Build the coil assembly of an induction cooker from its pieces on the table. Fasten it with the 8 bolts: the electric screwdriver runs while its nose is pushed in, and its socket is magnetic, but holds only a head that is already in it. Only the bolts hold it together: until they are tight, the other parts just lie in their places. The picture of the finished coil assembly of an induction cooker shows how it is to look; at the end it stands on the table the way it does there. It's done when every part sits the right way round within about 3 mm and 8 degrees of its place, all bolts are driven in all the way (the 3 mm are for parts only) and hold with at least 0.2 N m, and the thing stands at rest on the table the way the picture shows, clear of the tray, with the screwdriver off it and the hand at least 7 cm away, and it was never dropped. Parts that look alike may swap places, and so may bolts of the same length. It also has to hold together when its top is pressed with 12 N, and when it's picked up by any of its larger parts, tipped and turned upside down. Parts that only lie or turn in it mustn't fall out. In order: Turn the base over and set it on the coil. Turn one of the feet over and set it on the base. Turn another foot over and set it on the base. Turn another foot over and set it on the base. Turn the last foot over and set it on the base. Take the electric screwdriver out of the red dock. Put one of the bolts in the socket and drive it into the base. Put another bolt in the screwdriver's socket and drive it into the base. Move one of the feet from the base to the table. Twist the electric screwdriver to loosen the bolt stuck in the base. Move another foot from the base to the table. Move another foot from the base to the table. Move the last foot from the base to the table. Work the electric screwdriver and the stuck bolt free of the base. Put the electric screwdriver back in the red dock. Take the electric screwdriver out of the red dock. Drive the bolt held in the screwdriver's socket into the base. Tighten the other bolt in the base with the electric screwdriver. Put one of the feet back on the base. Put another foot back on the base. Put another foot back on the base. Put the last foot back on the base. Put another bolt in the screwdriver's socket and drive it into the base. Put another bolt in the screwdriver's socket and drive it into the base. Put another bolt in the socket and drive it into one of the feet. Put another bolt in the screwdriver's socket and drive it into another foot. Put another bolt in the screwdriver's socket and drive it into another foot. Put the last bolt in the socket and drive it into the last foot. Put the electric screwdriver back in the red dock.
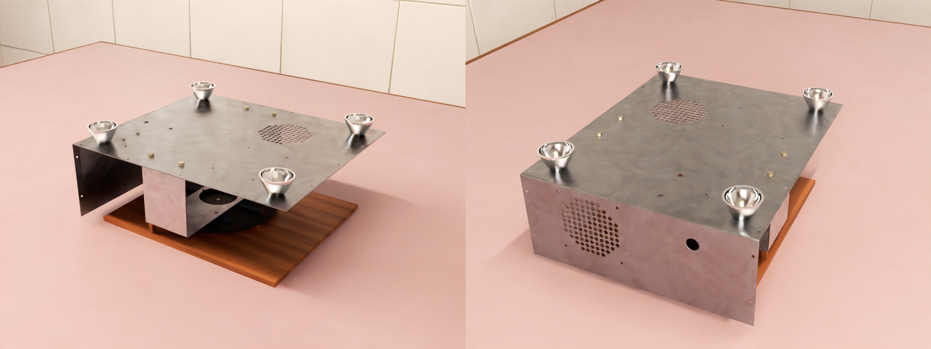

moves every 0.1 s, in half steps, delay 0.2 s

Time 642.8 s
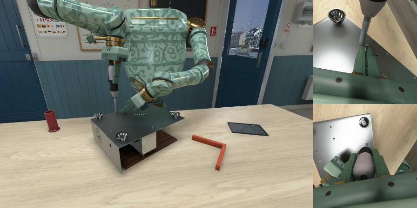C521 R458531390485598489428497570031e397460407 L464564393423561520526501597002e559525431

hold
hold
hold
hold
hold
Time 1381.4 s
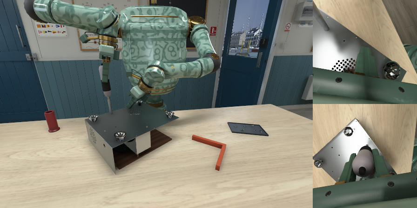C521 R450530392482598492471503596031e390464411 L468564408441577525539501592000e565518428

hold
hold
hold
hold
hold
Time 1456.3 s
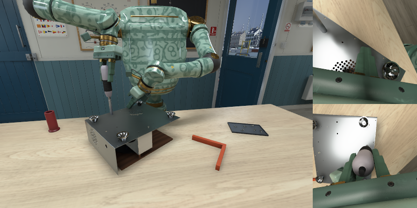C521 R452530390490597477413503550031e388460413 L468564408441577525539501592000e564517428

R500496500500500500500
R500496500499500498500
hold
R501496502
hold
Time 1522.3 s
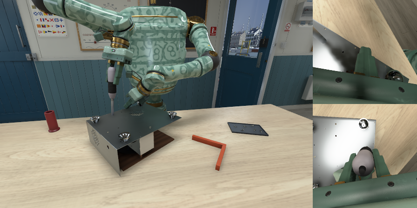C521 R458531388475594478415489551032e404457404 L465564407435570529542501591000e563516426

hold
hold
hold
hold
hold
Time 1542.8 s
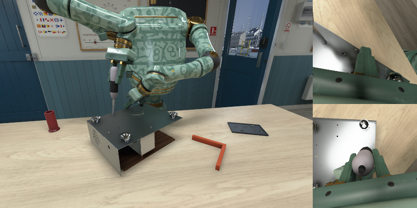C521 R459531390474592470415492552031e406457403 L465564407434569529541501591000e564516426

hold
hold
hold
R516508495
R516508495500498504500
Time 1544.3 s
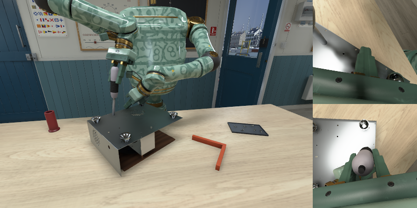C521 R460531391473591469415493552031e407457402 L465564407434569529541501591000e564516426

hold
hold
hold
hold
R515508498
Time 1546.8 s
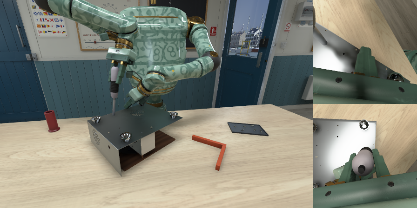C521 R460531391473591469415493552031e407457402 L465564407434569529541501591000e564516426

hold
hold
hold
hold
hold
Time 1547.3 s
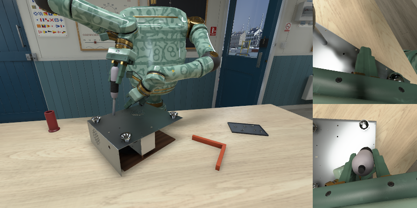C521 R460531391473591469415493552031e407457402 L465564407434569529541501591000e564516426

hold
hold
R514510501
R514510501502498503500
hold
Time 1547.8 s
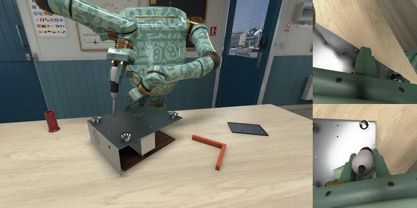C521 R460531391473591468415493552031e407457402 L465564407434569529541501591000e564516426

R513510502500496504500
R513512502499496503500
R513510502
R513510502
R513510502
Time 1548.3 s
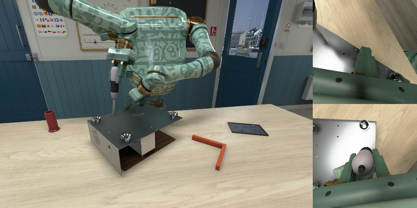C521 R460531391473591467415494552031e407457402 L465564407434569529541501591000e564516426

hold
R513512502
hold
R513512502501498502500
hold
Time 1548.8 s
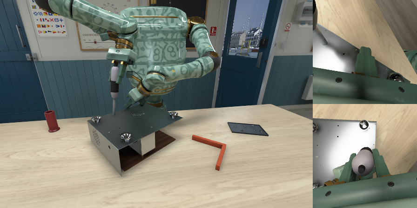C521 R460531391473591467415494552031e408457402 L465564407434569529541501591000e564516426

hold
hold
hold
hold
hold
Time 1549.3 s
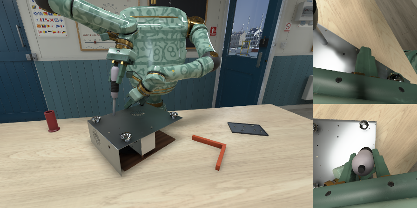C521 R460531391473590467415494552031e408457402 L465564407434569529541501591000e564516426

hold
hold
hold
R513512502
R511512503501498502500
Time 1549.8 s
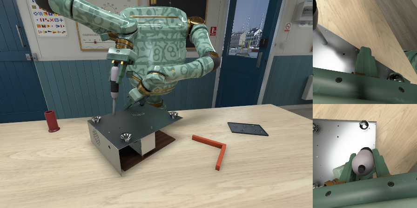C521 R460531391473590467415494552031e408457402 L465564407434569529541501591000e564516426

hold
R511514503501496502500
hold
R512512504501498502500 L507526503
R512512504500498500500
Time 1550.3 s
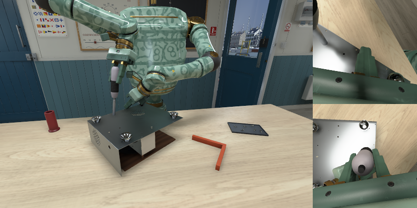C521 R460531392474590466414495552031e408457402 L465564407434569529541501591000e564516426

R510512506
hold
R510512506
R510512506501498502500
hold
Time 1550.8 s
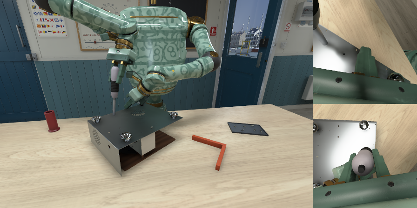C521 R460531392474590465414495552031e407457402 L465564407434569529541501591000e564516426

R511512503501498502500
hold
hold
hold
hold
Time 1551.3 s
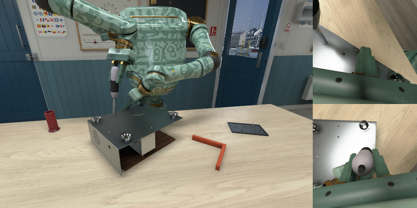C521 R460531392474590465415496552031e407457402 L465564407434569529541501591000e564516426

hold
hold
hold
R510514506
R510512506500496500500
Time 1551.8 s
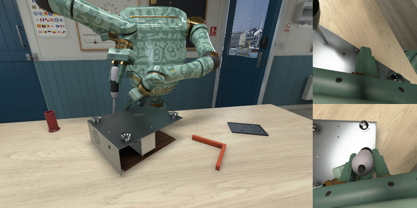C521 R460531392474590465415496552031e407457402 L465564407434569529541501591000e564516426

R510512506
R510512506500498500500
hold
R510514506498498501500
R510512506
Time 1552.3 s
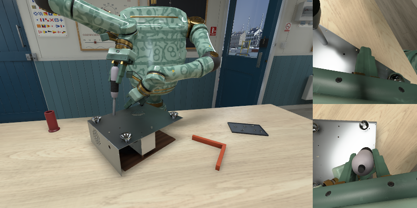C521 R459531392474590464414496552031e407457402 L465564407434569529541501591000e564516426

R509512507500496500500
hold
hold
R509512504500498500500
hold
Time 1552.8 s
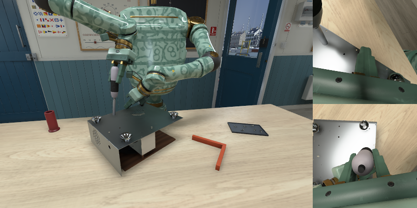C521 R459531393475589462414497551031e407457403 L465564407434569529541501591000e564516426

R509512504
hold
hold
hold
hold
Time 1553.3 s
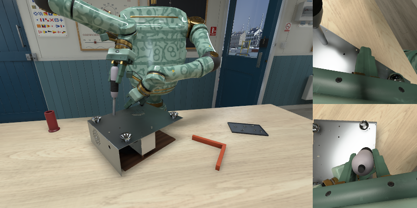C521 R459531393475589462414498551031e406457403 L465564407434569529541501591000e564516426

hold
hold
R509512504
R510512506500498500500
R509510507
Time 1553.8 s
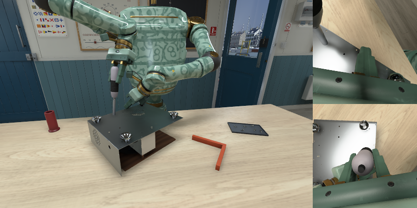C521 R459531393475589462414498551031e406457403 L465564407434569529541501591000e564516426

hold
R509512507499498498500
hold
R508512505
R508510505499496498500
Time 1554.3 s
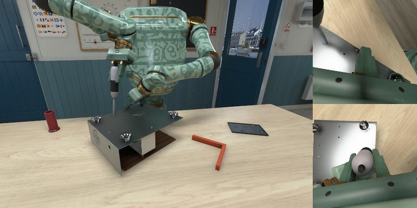C521 R459531393476589461414499551031e406457403 L465564407434569529541501591000e564516426

hold
R509512507
hold
hold
hold
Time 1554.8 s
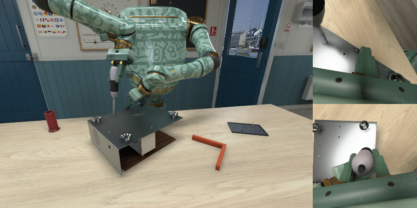C521 R459531393476589460414500551031e406457403 L465564407434569530541501591000e564516426

hold
hold
hold
hold
hold
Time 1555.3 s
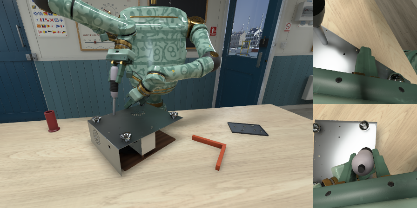C521 R459531393476589460414500551031e406457403 L465564407434569530541501591000e564516426

hold
hold
hold
hold
hold
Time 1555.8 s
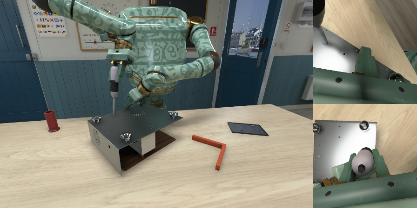C521 R459531393476589461414499551031e406457403 L465564407434569530541501591000e564516426

hold
hold
hold
hold
hold
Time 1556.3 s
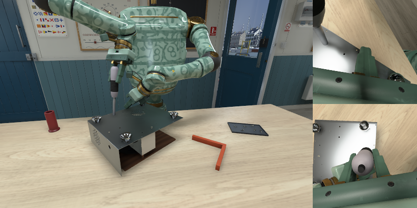C521 R459531393476589460414500551031e406457403 L465564407434569529541501591000e564516426

hold
hold
hold
hold
hold
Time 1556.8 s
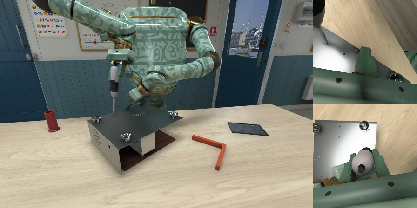C521 R459531393476589460414499551031e406457403 L465564407434569529541501591000e564516426

hold
hold
hold
hold
hold
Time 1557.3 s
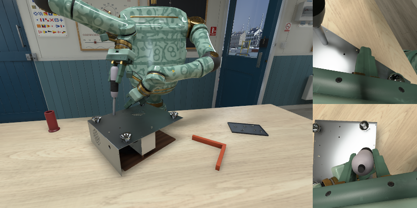C521 R459531393476589460414500551031e406457403 L465564407434569529541501591000e564516426

hold
hold
hold
hold
hold
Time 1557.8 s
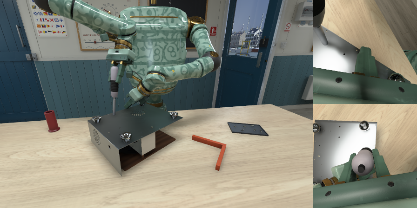C521 R459531393476589460414499551031e406457403 L465564407434569530541501591000e564516426

hold
hold
hold
hold
hold
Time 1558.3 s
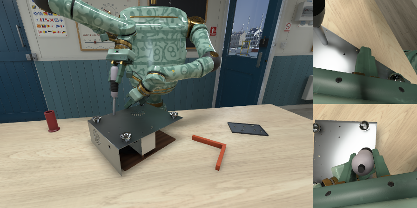C521 R459531393476589460414499551031e406457403 L465564407434569529541501591000e564516426

hold
hold
hold
hold
hold
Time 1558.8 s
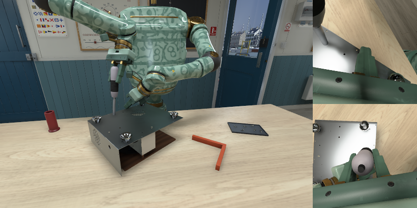C521 R459531393476589460414499551031e406457403 L465564407434569529541501591000e564516426

hold
hold
hold
hold
hold
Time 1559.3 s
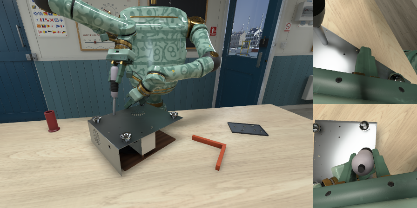C521 R459531393476589460414499551031e406457403 L465564407434569530541501591000e564516426

hold
hold
hold
hold
hold
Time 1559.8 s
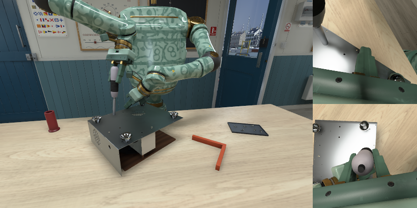C521 R459531393476589460414499551031e406457403 L465564407434569530541501591000e564516426

hold
hold
hold
hold
hold
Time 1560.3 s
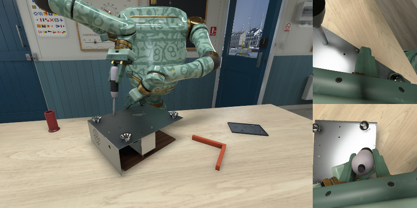C521 R459531393476589460414500551031e406457403 L465564407434569529541501591000e564516426

hold
hold
hold
hold
hold
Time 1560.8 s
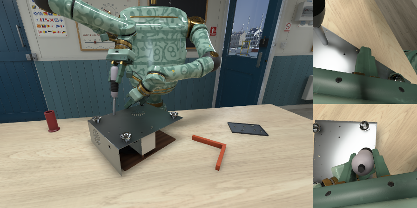C521 R459531393476589460414500551031e406457403 L465564407434569530541501591000e564516426

hold
hold
hold
hold
hold
